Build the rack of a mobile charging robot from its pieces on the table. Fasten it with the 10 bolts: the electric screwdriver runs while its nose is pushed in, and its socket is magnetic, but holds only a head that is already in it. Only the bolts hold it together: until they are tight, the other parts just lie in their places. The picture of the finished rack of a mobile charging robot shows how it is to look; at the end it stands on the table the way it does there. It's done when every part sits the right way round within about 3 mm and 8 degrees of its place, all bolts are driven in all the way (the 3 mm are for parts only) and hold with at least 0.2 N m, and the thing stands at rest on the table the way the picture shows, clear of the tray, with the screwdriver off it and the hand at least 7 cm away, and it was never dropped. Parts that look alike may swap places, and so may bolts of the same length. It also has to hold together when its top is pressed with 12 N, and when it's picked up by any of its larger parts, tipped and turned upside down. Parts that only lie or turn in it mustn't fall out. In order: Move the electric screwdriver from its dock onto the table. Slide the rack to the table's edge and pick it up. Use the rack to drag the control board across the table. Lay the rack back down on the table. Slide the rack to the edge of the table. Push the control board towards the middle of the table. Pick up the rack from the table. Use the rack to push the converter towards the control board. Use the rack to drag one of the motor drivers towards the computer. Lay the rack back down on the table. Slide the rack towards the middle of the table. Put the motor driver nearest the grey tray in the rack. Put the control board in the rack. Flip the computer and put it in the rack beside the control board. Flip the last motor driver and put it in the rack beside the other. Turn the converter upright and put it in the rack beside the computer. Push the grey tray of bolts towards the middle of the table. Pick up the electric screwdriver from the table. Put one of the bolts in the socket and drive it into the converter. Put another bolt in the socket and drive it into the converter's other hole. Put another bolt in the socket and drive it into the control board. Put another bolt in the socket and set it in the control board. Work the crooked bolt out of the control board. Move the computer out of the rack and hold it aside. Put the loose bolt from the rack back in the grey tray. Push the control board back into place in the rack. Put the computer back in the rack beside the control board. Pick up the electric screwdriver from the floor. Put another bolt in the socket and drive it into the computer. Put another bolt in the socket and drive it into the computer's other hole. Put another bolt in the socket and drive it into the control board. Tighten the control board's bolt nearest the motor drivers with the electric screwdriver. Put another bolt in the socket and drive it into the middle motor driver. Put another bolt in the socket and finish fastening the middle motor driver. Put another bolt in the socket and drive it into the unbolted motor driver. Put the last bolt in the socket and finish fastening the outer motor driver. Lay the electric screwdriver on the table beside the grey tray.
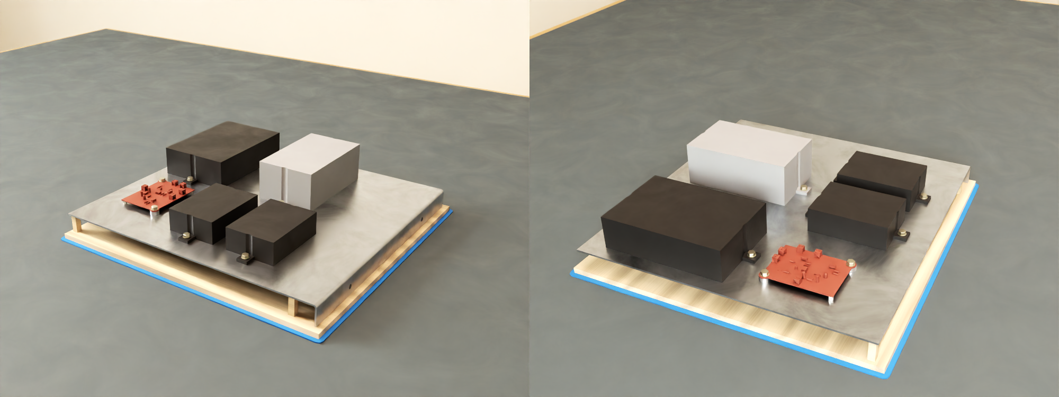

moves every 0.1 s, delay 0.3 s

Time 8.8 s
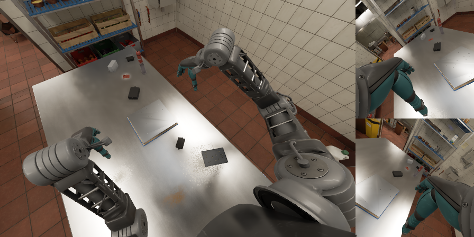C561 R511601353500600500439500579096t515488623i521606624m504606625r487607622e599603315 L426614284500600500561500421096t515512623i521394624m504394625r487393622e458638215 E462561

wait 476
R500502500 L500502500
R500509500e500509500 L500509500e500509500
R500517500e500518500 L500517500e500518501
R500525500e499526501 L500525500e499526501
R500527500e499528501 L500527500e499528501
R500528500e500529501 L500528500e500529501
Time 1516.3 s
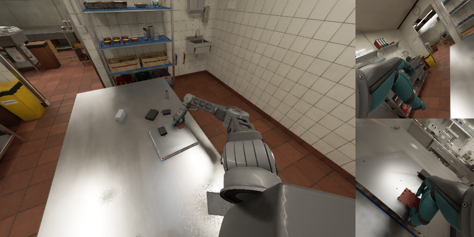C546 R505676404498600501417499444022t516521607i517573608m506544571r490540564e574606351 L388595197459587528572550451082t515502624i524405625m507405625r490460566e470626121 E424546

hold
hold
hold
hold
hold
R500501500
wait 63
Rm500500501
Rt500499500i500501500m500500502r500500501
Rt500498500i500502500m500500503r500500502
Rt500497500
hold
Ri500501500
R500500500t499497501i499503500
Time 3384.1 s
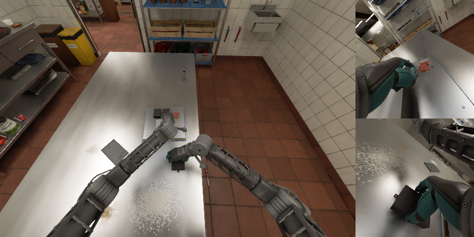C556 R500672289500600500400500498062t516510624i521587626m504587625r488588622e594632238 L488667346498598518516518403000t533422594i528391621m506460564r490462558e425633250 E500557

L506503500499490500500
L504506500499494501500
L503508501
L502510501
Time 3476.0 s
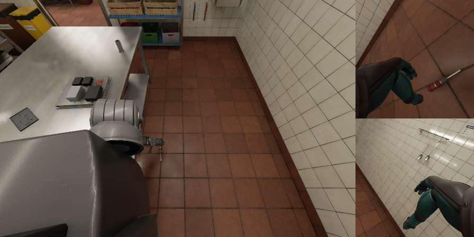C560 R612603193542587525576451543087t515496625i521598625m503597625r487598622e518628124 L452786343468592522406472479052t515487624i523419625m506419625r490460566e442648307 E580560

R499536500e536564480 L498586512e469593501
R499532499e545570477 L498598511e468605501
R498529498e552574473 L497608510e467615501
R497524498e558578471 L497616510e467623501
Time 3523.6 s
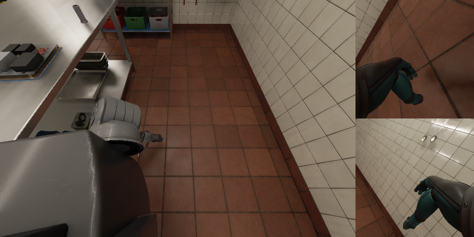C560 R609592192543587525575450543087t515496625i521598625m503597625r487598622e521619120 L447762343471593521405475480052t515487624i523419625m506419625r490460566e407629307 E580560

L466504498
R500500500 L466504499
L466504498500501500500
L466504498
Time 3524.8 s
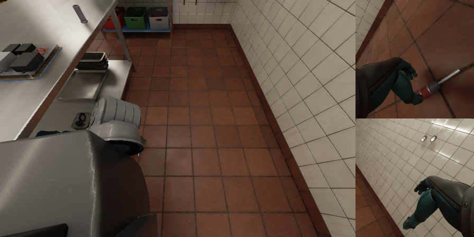C560 R609592192543587525575450543087t515496625i521598625m503597625r487598622e521619120 L407766341472593522405476481052t515487624i523419625m506419625r490460566e406630301 E580560

hold
hold
hold
L500500500500501500500
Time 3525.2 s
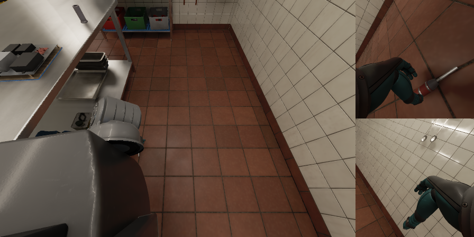C560 R609592192543587525575450543087t515496625i521598625m503597625r487598622e521619120 L406766341472593522405475481052t515487624i523419625m506419625r490460566e407630301 E580560

L503500501 B499500502
L507500502500501500500 B497500505
L511500503500502500500 B495501509
L514500504 B494502512
L517499506500503500500 B493501514
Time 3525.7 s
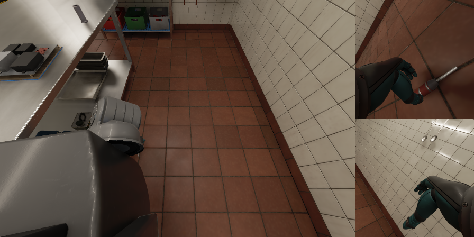C560 R609592193543587525575450543087t515496625i521598625m503597625r487598622e521619120 L407766341472593522405475482052t515487624i523419625m506419625r490460566e407630301 E580560

L522499507500504500500 B492501516
L526500504500504500500 B491502519
L528501504500504500500 B489503521
L529500506500504500500 B488503523
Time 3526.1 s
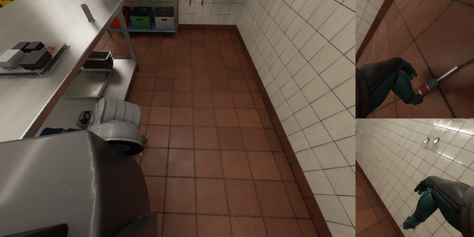C560 R612592191543587525575450543087t515496625i521598625m503597625r487598622e523619117 L415766341472593523404475485052t515487624i523419625m506419625r490460566e410630300 E580560

L530499506500505500500 B488503523
L530499504500505500500 B488503524
L532500502500505500500 B489503524
L532501500500504500500 B489504523
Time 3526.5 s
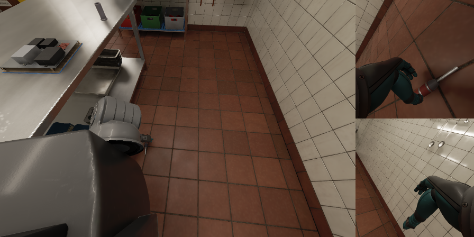C560 R610592190543587525575450544087t515496625i521598625m503597625r487598622e522620116 L425767341473593524404475490052t515487624i523419625m506419625r490460566e409630302 E580560

L531500501500504500500 B489504522
L528500502500504500500 B489503521
L524500501500504500500 B491503520
L522500498500504500500 B492504517
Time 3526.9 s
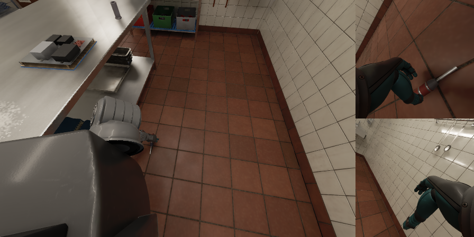C560 R612592194543587525575450544087t515496625i521598625m503597625r487598622e524619120 L439767346475593526403475497052t515487624i523419625m506419625r490460566e412630310 E580560

L521500499500503499500 B493503515
L518499501500502499500 B494502512
L511500499499502500500 B496502509
L506500498 B498501505
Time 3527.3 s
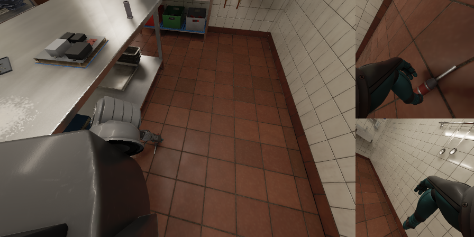C560 R610591194543587525575450544087t515496625i521598625m503597625r487598622e522618120 L448765347476593528403475503052t515487624i523419625m506419625r490460566e413630314 E580560

L503500500
hold
hold
hold
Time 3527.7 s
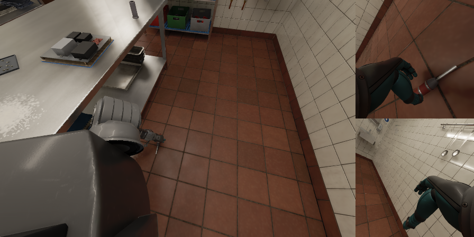C560 R609590190543587525576450543087t515496625i521598625m503597625r487598622e520618118 L453765345478593528403475506052t515487624i523419625m506419625r490460566e415630315 E580560

hold
hold
hold
hold
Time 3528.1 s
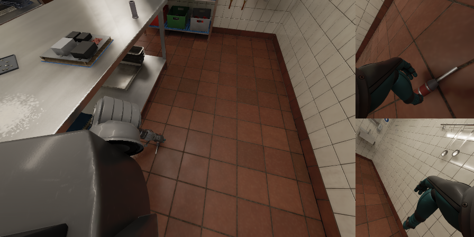C560 R609590190543587525575450543087t515496625i521598625m503597625r487598622e520618118 L453765344478593528403475506052t515487624i523419625m506419625r490460566e414630316 E580560

hold
hold
hold
hold
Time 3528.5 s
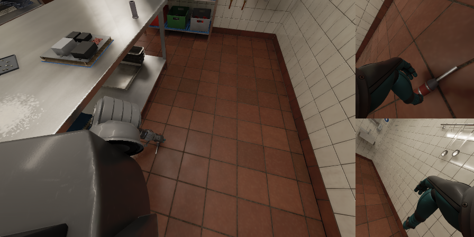C560 R609590190543587525575450543087t515496625i521598625m503597625r487598622e520618118 L453765344478593528403475506052t515487624i523419625m506419625r490460566e415630315 E580560

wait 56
L500501500t500499500
L498506503i500501500m500501500
L496512507i501500500m500501500
L495515508t500494500i500503500m500503500r500500499
L496516507t501488499i500506500m500506499r500500497
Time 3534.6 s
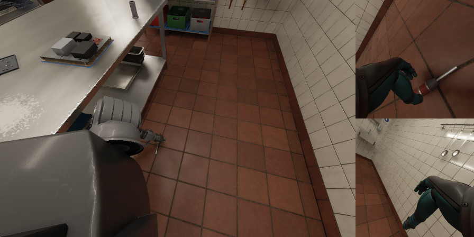C560 R609590190543587525576450543087t515496625i521598625m503597625r487598622e520618118 L453765345478593528403475506052t515487624i523419625m506419625r490460566e415630315 E580560

L498516504t501481497i499510499m500509498
L499515500t500504500i500499500m500499500r500500501
L500510499i500496500
hold
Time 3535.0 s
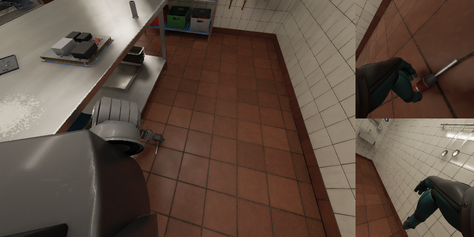C560 R609590190543587525576450543087t515496625i521598625m503597625r487598622e520618118 L451771348478593528403475506039t516478624i524424625m506424625r490460564e421634314 E580560

hold
hold
hold
L500500500
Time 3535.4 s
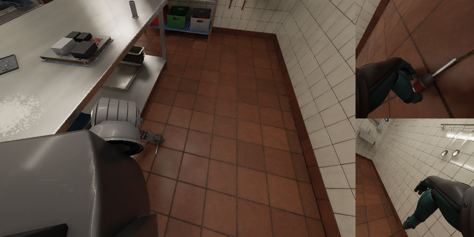C560 R609590190543587525575450543087t515496625i521598625m503597625r487598622e520618118 L451775347478593528403475506047t515484624i524422625m506422625r490460566e428638313 E580560

hold
L501500500
L503500500 B498501500
L506500499500501500500 B495502501
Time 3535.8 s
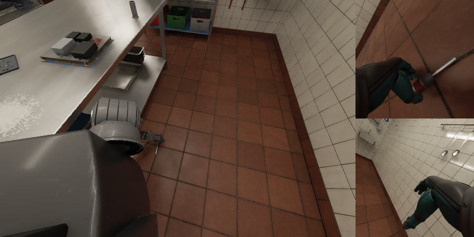C560 R609590190543587525575450543087t515496625i521598625m503597625r487598622e520618118 L451775347478593528403475506048t515485624i524422625m506422625r490460566e428638312 E580560

L508500498 B493503502
L509500498 B491504502
L512500497 B488505502
L516500497 B486506502
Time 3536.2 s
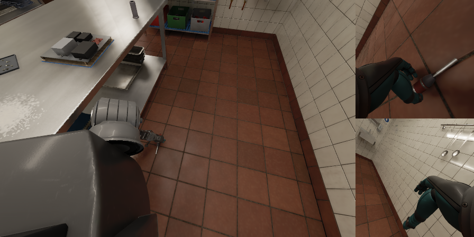C560 R614596188543587525575450543087t515496625i521598625m503597625r487598622e525624115 L457781344478593528403475506048t515485624i524422625m506422625r490460566e432644309 E580560

L516500496500501500500 B486507503
L516500497 B486507503
L516500497 B486506503
L517500496 B487505502
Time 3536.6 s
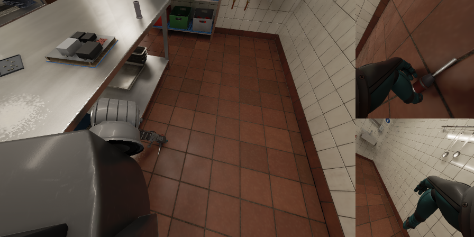C560 R611595187543587525576450542087t515496625i521598625m503597625r487598622e522622115 L461780343478593528403475507048t515485624i524422625m506422625r490460566e432643310 E580560

L514500494 B489505502
L512500496 B491505501
L509500499 B493504501
L507499501 B495502501
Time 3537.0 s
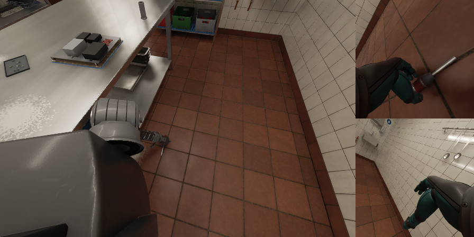C559 R612590194543587525575450543087t515496625i521598625m503597625r487598622e525618121 L467775347478593528403475507048t515485624i524422625m506422625r490460566e434639316 E580560

L503500499500501500500
hold
hold
hold
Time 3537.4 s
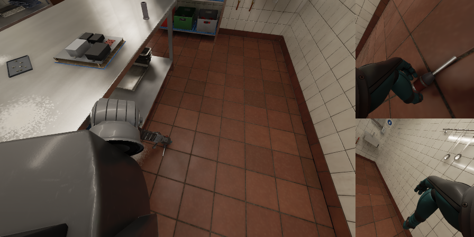C560 R612593193543587525575450543087t515496625i521598625m503597625r487598622e524620120 L470777345478593528403475507048t515485624i524422625m506422625r490460566e435641315 E580560

L501499502
hold
hold
hold
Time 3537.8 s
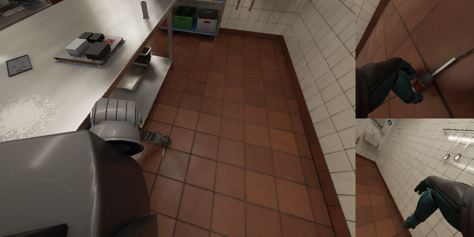C560 R612592192543587525575450543087t515496625i521598625m503597625r487598622e524620120 L471777345478593529403475508048t515485624i524422625m506422625r490460566e434641315 E580560

hold
hold
hold
hold
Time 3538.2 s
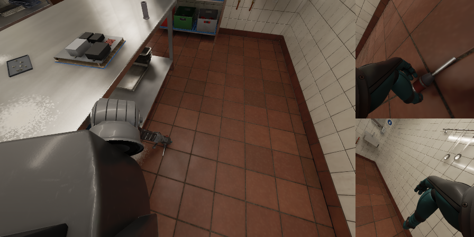C560 R612592192543587525575450543087t515496625i521598625m503597625r487598622e524620120 L471777345478593529403475508048t515485624i524422625m506422625r490460566e435641315 E580560

hold
hold
hold
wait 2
L500502500
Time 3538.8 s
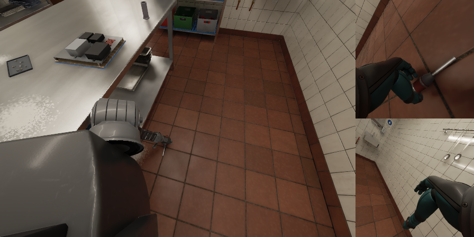C560 R612592192543587525575450543087t515496625i521598625m503597625r487598622e524620120 L471777345478593529403475508048t515485624i524422625m506422625r490460566e434641315 E580560

L500504499
L501504499
L500505500
L500505500
L500505500
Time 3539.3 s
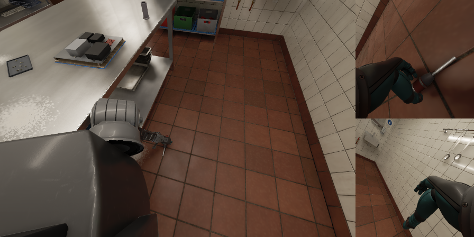C560 R612592192543587525575450543087t515496625i521598625m503597625r487598622e524620120 L471778345478593529403475508048t515485624i524422625m506422625r490460566e436642315 E580560

L500505500
L501505500
L501505500
L500505500
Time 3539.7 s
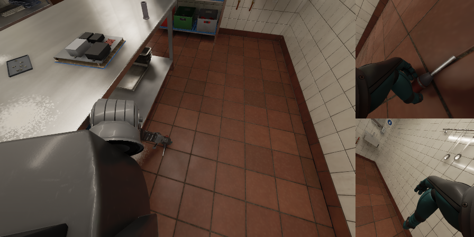C560 R612592192543587525575450543087t515496625i521598625m503597625r487598622e524620120 L471780345478593529403475508048t515485624i524422625m506422625r490460566e439643314 E580560

hold
hold
hold
hold
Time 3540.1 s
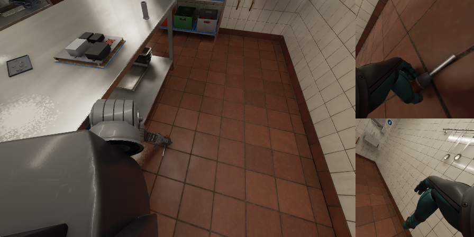C560 R612592192543587525575450543087t515496625i521598625m503597625r487598622e524620120 L471782345478593528403475508048t515485624i524422625m506422625r490460566e444645313 E580560

hold
hold
hold
hold
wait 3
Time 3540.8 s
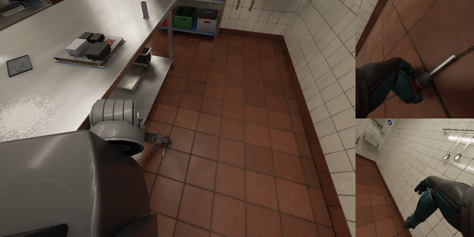C560 R612592192543587525575450543087t515496625i521598625m503597625r487598622e524620120 L471782345478593529403475508048t515485624i524422625m506422625r490460566e444645312 E580560

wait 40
Lt500498500
Lt500493500i500503500m500502500r500500499
Lt500490499i500504500m500504499r500500497
Lt501488498i500506499m500506499
Lt501489498i500507499m500507499r500500497
Lt500491498r500500497
Lt500492499i499505500m500505500
Lt500491499r500500497
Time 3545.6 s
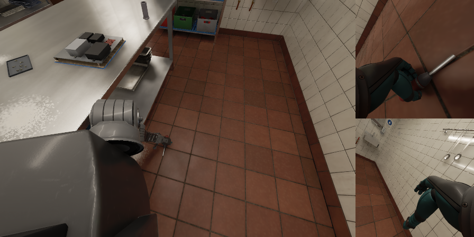C560 R612592192543587525575450543087t515496625i521598625m503597625r487598622e524620120 L471782345478593529403475508035t515476623i524426625m506426624r490460563e444645312 E580560

Li499505499m500505499
Lt501489498i500506499m500506499r500499497
Lt501488497
Lr500499498
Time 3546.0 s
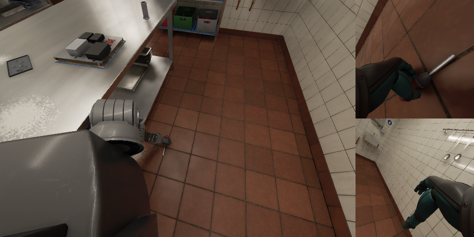C560 R612592192543587525575450543087t515496625i521598625m503597625r487598622e524620120 L471782345478593529403475508031t515474624i523429625m506428625r490460560e444645312 E580560

Lr500499498
hold
Lr500499499
hold
hold
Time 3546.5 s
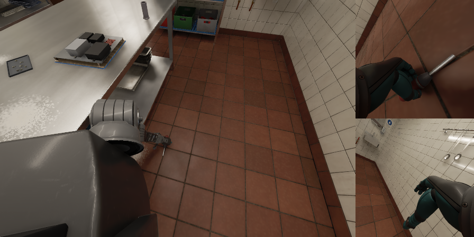C560 R612592192543587525575450543087t515496625i521598625m503597625r487598622e524620120 L471782345478593529403475508030t515474624i524429625m506429625r490458556e444645312 E580560

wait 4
L501501497
L504501491t501488497
L506500485500500499500
L508500479t502488497
L508501477
L508501479
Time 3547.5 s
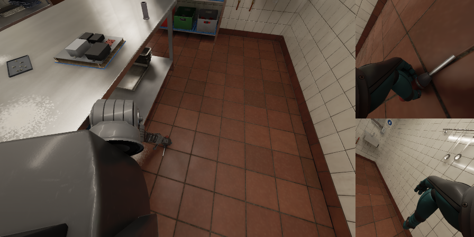C560 R612593193543587525575450543087t515496625i521598625m503597625r487598622e524620120 L472782344478593529404475508030t515475624i524430625m506429625r490457556e444645312 E580560

L508500481500500499500t503488497
L508500480
L508501479499500499500t503487497
L508501480499500499500
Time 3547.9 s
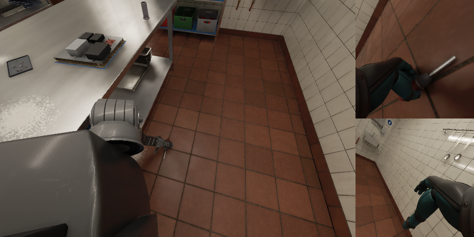C560 R612593193543587525575450543087t515496625i521598625m503597625r487598622e524620120 L474782337479593529403476508030t514475624i524430625m506429625r490457556e441645308 E580560

L508500481t503488497
L508500480500501498500
L508501479t503487497
L507501480
